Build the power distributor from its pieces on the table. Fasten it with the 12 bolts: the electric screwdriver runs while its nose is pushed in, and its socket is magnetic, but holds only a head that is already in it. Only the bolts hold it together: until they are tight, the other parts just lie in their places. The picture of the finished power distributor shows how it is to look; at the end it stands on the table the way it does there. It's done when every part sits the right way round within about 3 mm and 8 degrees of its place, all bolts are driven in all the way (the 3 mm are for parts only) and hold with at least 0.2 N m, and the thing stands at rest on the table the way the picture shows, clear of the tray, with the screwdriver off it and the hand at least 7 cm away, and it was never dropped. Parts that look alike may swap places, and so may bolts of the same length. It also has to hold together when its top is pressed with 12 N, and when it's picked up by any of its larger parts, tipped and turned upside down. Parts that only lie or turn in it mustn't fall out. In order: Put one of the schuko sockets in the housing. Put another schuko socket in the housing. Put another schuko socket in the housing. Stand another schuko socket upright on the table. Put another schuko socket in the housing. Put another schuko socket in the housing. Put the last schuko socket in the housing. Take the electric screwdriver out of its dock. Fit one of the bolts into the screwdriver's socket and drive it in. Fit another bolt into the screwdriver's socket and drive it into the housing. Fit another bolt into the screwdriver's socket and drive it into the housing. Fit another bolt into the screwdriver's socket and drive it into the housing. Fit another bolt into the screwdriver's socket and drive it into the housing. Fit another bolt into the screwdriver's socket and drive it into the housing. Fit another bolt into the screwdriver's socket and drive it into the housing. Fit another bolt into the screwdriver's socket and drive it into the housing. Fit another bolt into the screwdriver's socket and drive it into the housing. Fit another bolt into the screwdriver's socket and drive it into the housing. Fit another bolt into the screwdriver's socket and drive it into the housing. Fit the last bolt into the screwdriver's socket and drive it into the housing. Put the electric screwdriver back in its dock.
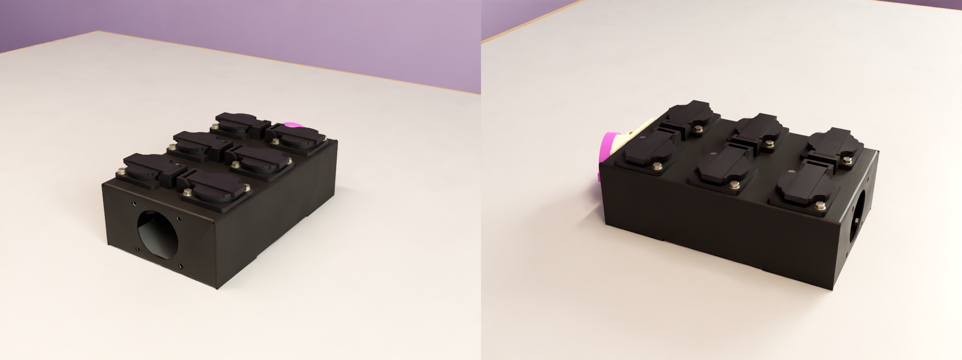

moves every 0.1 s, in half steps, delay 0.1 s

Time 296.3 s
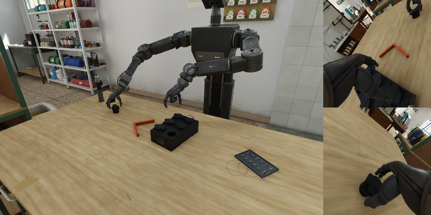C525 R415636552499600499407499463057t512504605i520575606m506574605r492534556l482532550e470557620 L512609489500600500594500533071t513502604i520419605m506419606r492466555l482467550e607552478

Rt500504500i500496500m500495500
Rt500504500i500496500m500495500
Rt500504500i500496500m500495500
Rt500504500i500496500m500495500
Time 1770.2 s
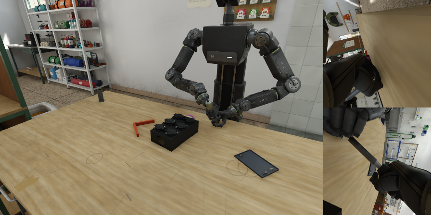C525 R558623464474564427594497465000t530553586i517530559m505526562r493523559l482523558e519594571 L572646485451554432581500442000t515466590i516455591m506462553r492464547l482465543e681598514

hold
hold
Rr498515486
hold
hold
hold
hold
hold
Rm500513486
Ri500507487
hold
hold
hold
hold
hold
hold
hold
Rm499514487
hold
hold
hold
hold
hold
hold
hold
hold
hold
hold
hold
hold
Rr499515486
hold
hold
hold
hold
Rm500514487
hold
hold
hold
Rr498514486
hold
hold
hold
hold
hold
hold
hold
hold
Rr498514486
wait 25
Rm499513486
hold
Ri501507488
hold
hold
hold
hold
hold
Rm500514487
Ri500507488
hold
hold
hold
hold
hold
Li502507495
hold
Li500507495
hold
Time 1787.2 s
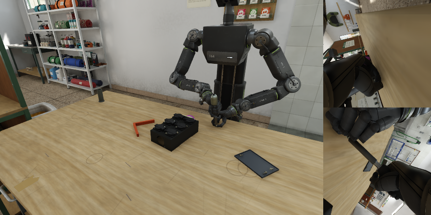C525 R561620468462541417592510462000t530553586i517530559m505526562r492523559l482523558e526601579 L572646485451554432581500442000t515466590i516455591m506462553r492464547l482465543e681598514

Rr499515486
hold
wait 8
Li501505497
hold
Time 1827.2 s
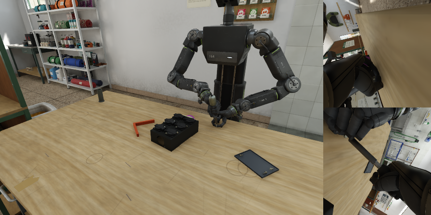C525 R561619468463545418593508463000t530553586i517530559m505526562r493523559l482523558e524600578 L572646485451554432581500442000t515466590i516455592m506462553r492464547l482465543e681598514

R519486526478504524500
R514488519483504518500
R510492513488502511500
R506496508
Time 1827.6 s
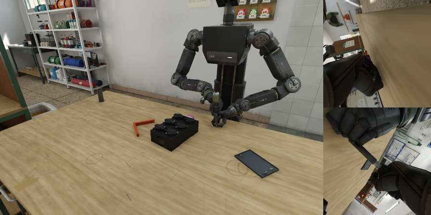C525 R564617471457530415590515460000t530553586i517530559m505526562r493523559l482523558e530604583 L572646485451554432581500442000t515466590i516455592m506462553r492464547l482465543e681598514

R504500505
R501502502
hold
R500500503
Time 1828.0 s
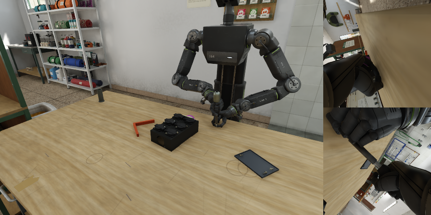C525 R564617471457529414590515460000t530553586i517530559m505526562r493523559l482523558e530604584 L572646485451554432581500442000t515466590i516455592m506462553r492464547l482465543e681598514

hold
L500498503
hold
hold
hold
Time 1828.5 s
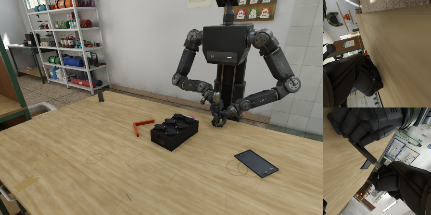C525 R564617471457529414590515460000t530553586i517530559m505526562r493523559l482523558e530604584 L572646485451554432581500442000t515466590i516455592m506462553r492464547l482465543e681598514

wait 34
Rm499513487
hold
hold
hold
hold
Ri501507487
hold
hold
hold
hold
hold
hold
hold
hold
hold
Lt500494497
Ri500507488
Rm500513487
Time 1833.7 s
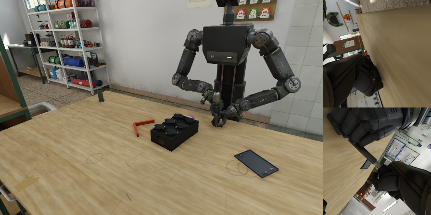C525 R564617471457529414590515460000t530553586i517530559m504526562r493523559l482523558e530604584 L572646485451554432581500442000t515466590i516455591m506462553r492464547l482465543e681598514

hold
hold
Lt501494497
hold
hold
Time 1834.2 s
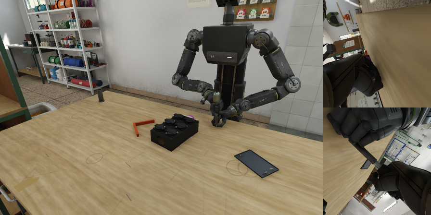C525 R564617471457529414590515460000t530553586i517530559m505526562r493523559l482523558e530604584 L572646485451554432581500442000t515466590i516455591m506462553r492464547l482465543e681598514

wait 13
Rr499514486
hold
hold
hold
R501500502
R502502503
R502502503
hold
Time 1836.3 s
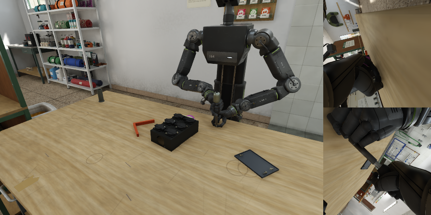C525 R564618471457529414590515460000t530553586i517530559m505526562r493523559l482523558e531605584 L572646485451554432581500442000t515466590i516455591m506462553r492464547l482465543e681598514

R500500503
R500500503
R501502502
R501502502
R501502502r498514486
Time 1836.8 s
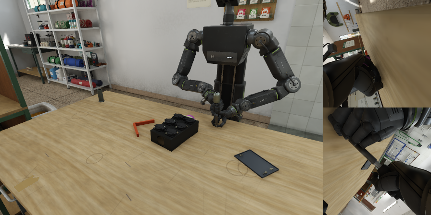C525 R564618471457529414590515460000t530553586i517530559m505526562r493523559l482523558e531605584 L572646485451554432581500442000t515466590i516455591m506462553r492464547l482465543e681598514

R500502503
R500504503
hold
R500504503
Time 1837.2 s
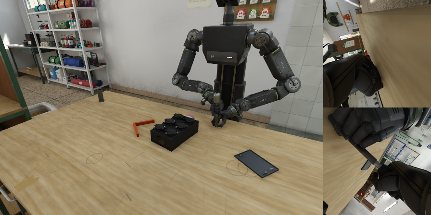C525 R564618471457530415590515460000t530553586i517530559m505526562r493523559l482523558e531605584 L572646485451554432581500442000t515466590i516455591m506462553r492464547l482465543e681598514

hold
hold
R501504502
hold
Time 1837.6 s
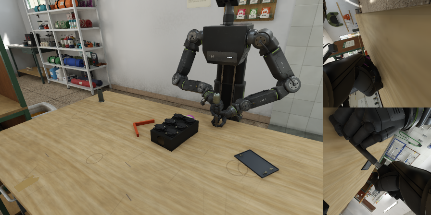C525 R564619471457530415590515460000t530553586i517530559m505526562r493523559l482523558e531604584 L572646485451554432581500442000t515466590i516455591m506462553r492464547l482465543e681598514

R504502502
R504500505
R501500504
R498502504 Lt501493496
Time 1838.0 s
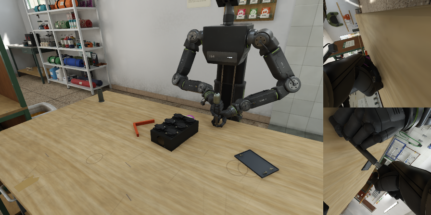C525 R564619471458530415591515460000t530553586i517530559m505526562r493523559l482523558e531605584 L572646485451554432581500442000t515467591i517455591m506462553r492464547l482465543e681598514

R495502504r498514486
hold
R497502502
R497502500
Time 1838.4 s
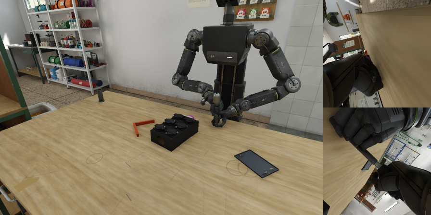C525 R564619471458531415591515460000t530553586i517530559m505526562r493523559l482523558e531605584 L572646485451554432581500442000t515467591i517455591m506462553r492464547l482465543e681598514

R499504498
hold
R502502499
R503502500l499511478
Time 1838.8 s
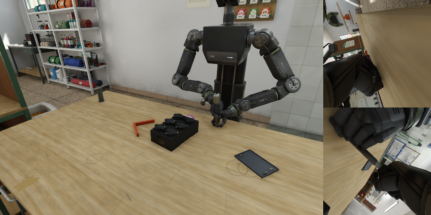C525 R564619471458531415591515460000t530553586i517530559m505526562r493523559l482523558e531604583 L572646485451554432581500442000t515467591i517455591m506462553r492464547l482465543e681598514

R501502502 Li500505497
R500502503m499514487
R498502504
R498504504
hold
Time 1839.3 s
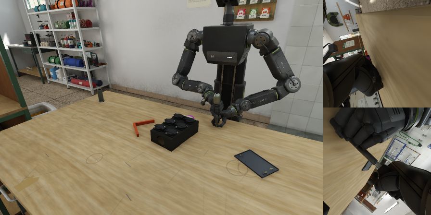C525 R564619471458531415591515460000t530553586i517530559m504526562r493523559l482523558e531604584 L572646485451554432581500442000t515467591i516455591m506462553r492464547l482465543e681598514

hold
R500502503
R500498503
hold
hold
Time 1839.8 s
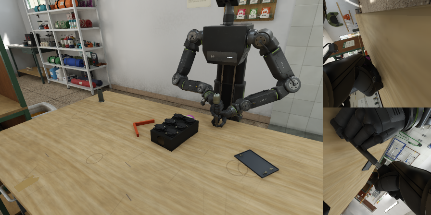C525 R564619471458531415591515460000t530553586i517530559m504526562r493523559l482523558e531605584 L572646485451554432581500442000t515467591i516455591m506462553r492464547l482465543e681598514

Rm500514487
hold
hold
hold
Li501505498
Lt500493495
hold
hold
hold
Li501505497
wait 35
R500500503
R500498503
R498496501
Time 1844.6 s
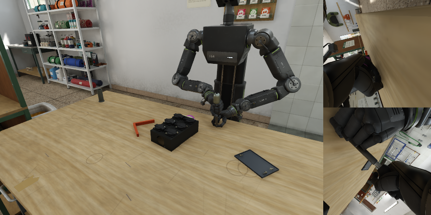C525 R564619471457531415591515460000t530553586i517530559m505526562r493523559l482523558e531605584 L572646485451554432581500442000t515467590i516455591m506462553r492464547l482465543e681598514

R498494501
R500494503
R500490503
R501488502
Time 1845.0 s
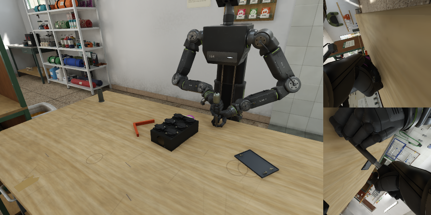C525 R564618471457530415590515460000t530553586i517530559m505526562r493523559l482523558e530605584 L572646485451554432581500442000t515466590i516455591m506462553r492464547l482465543e681598514

R500484500
R496486498502500496500
R491496492512498489500r499515486
R482510483522498476500
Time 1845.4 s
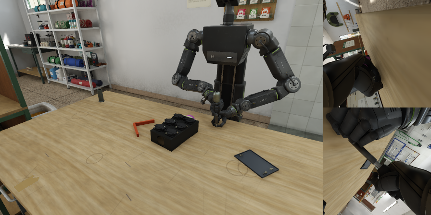C525 R564616470458530415591514460000t530553586i517530559m505526562r493523559l482523558e529604582 L572646485451554432581500442000t515466590i516455591m506462553r492464547l482465543e681598514

R473524473535494464500
R469528468542494456500
R470524473540494460500 Lt501493496
R478516481530496470500
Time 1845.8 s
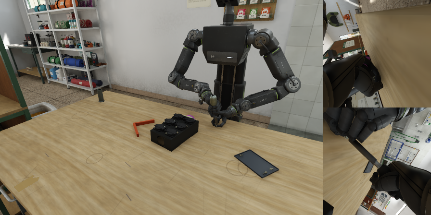C525 R559622465470556423594502465000t530553586i517530559m505526562r493523559l482523558e520596573 L572646485451554432581500442000t515466590i516455591m506462553r492464547l482465543e681598514

R487506492517498482500
L501500502
R498496501r498514486
hold
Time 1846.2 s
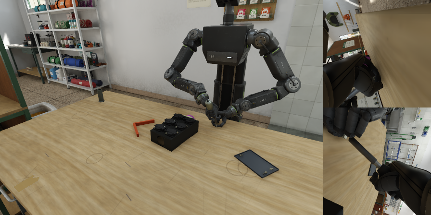C525 R558624464475564427594498466000t530553586i517530559m505526562r493523559l482523558e517592570 L572646485451554432581500442000t515466590i516455591m506462553r492464547l482465543e681598514

hold
R501498502
Rr498514486
hold
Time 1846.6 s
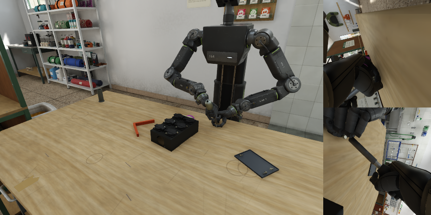C525 R558624464475564427594497466000t530553586i517530559m505526562r493523559l482523558e517592570 L572646485451554432581500442000t515466590i516455591m506462553r492464547l482465543e681598514

hold
hold
Rr497514486
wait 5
Rr499515486
hold
Rl500512478
hold
Lt502493496
hold
hold
hold
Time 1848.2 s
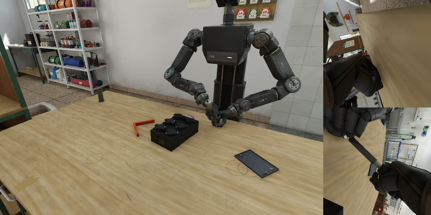C525 R558624464475564427594497466000t530553586i517530559m505526562r493523559l483523558e517592570 L572646485451554432581500442000t515466590i516455591m506462553r492464547l482465543e681598514

Rl499511478
hold
Rr497514486l498511478
hold
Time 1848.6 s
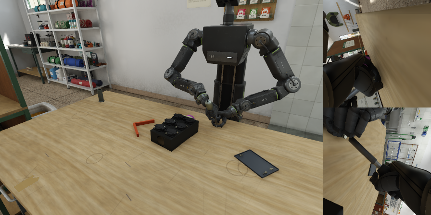C525 R558624464475564427594497466000t530553586i517530559m505526562r493523559l483523558e517592570 L572646485451554432581500442000t515466590i516455591m506462553r492464547l482465543e681598514

hold
hold
hold
hold
hold
hold
Rr499515486
hold
hold
hold
hold
hold
hold
Rl499512478
hold
hold
hold
Rr497514486
hold
hold
hold
hold
hold
hold
Rr499515486
hold
hold
hold
hold
hold
hold
hold
hold
hold
Rr497514486
hold
hold
hold
hold
hold
hold
Lt501493496
Rr499515486
hold
hold
hold
hold
hold
hold
hold
hold
hold
hold
Rr497514486
hold
hold
hold
hold
hold
hold
hold
Rr499515486
hold
hold
hold
hold
hold
hold
hold
hold
hold
Rr497514486
hold
hold
hold
hold
Ri501507489
hold
Rr499515486
hold
hold
hold
hold
hold
Ri500507488
hold
hold
Rr497514486
hold
hold
hold
hold
hold
hold
hold
Rr499514486
hold
hold
hold
hold
hold
hold
hold
hold
Rr498514486
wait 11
Rr497514486
hold
hold
hold
hold
hold
Rr499514486
hold
hold
hold
R505492506495500506500
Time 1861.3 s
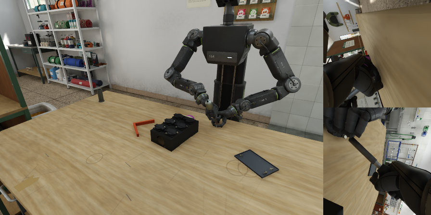C525 R558624464475564427594497466000t530553586i517530559m505526562r493523559l482523558e517592570 L572646485451554432581500442000t515466590i516455591m506462553r492464547l482465543e681598514

R510484513488500514500
R516480518481502522500i500507487l499511478
R519476523476504525500
R523478525473504527500
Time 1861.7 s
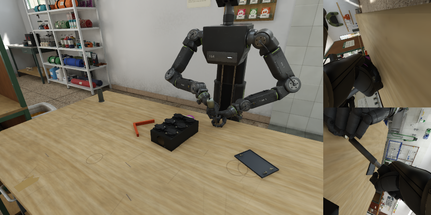C525 R560621466468554422594504465000t530553586i517530559m505526562r493523559l482523558e520596574 L572646485451554432581500442000t515466590i516455591m506462553r492464547l482465543e681598514

R522476526471504529500
R522480526473504527500
R519482526475504526500
R518488521481504522500 L500498503
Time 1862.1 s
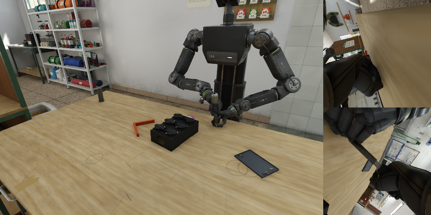C525 R563617470459533415591514461000t530553586i517530559m505526562r493523559l482523558e526602581 L572646485451554432581500442000t515466590i516455591m506462553r492464547l482465543e681598514

R515492516486504515500
R508496511492502509500
hold
R500500503
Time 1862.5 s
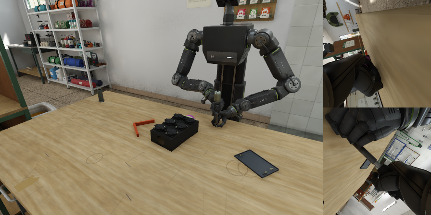C525 R565616472456526414590517459000t530553586i517530559m505526562r493523559l482523558e530604584 L572646485451554432581500442000t515466590i516455591m506462553r492464547l482465543e681598514

R500502503r498514486
hold
hold
hold
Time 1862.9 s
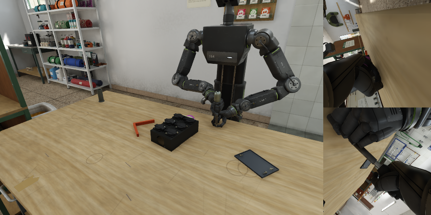C525 R564617472456526414590517459000t530553586i517530559m505526562r493523559l482523558e531605584 L572646485451554432581500442000t515466590i516455591m506462553r492464547l482465543e681598514

hold
hold
hold
hold
Rm500513486
hold
hold
hold
hold
hold
Rm499514487r497514486
hold
hold
hold
Ri501507488
Rr498514486
hold
Rr499514486
hold
Ri500507488
hold
Rm500514487
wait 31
Rr497514486
hold
hold
hold
hold
Rr498515486
hold
Rr499515486
hold
hold
hold
hold
hold
hold
hold
hold
hold
hold
hold
hold
hold
hold
Rr497514486
hold
Rm499514488
R501500502
R501502502
R502502503
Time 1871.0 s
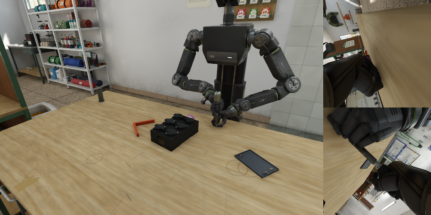C525 R565617471456526414590517459000t530553586i517530559m504526563r492523559l482523558e531605584 L572646485451554432581500442000t515466590i516455591m506462553r492464547l482465543e681598514

hold
R501500504r499515486
hold
R500500503
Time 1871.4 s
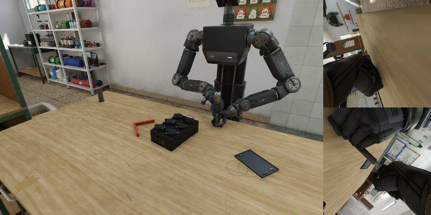C525 R565617472456526414590517459000t530553586i517530559m504526563r493523559l482523558e531605584 L572646485451554432581500442000t515466590i516455591m506462553r492464547l482465543e681598514

R500500503m500513487
R500502503
R501502502
R500502500
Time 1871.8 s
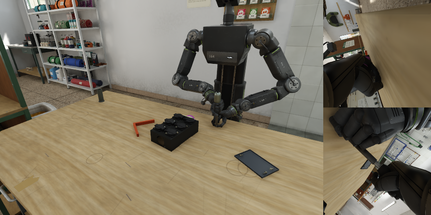C525 R565618472456526414590517459000t530553586i517530559m505526562r493523559l482523558e531605584 L572646485451554432581500442000t515466590i516455591m506462553r492464547l482465543e681598514

R500502500
hold
R500504503
R500504503
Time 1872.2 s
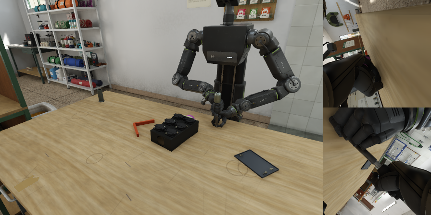C525 R565618471456527414590517460000t530553586i517530559m505526562r493523559l482523558e531605584 L572646485451554432581500442000t515466590i516455591m506462553r492464547l482465543e681598514

hold
R501504502
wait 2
R502502503r497514486
hold
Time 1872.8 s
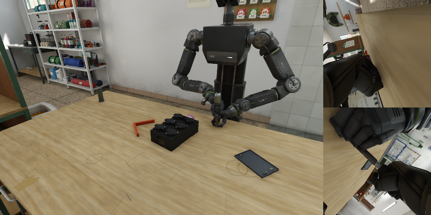C525 R565619471456527414590517460000t530553586i517530559m505526562r493523559l482523558e531605584 L572646485451554432581500442000t515467590i516455591m506462553r492464547l482465543e681598514

R501500504
R498500504i501507489
hold
R497502502
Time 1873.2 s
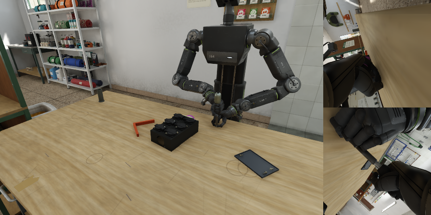C525 R565619471456527414590517460000t530553586i517530559m505526562r492523559l482523558e531605584 L572646485451554432581500442000t515466590i516455591m506462553r492464547l482465543e681598514

Rr499514486
R498502501
R500502500
R503502500
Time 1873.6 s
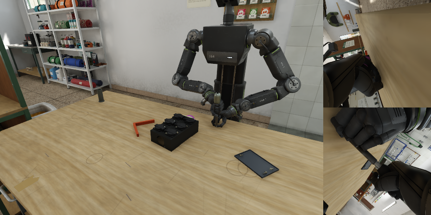C525 R564619471456527414590517460000t530553586i517530559m505526562r493523559l482523558e531605584 L572646485451554432581500442000t515466590i516455591m506462553r492464547l482465543e681598514

hold
hold
R501502504
hold
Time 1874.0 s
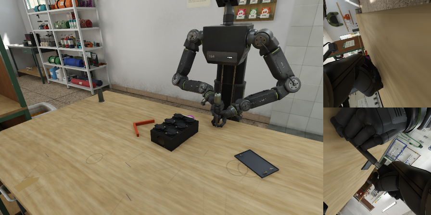C525 R565619471456527414590517460000t530553586i517530559m505526562r493523559l482523558e531605584 L572646485451554432581500442000t515467590i516455591m506462553r492464547l482465543e681598514

Li500504498
hold
hold
hold
R501500504i500507488
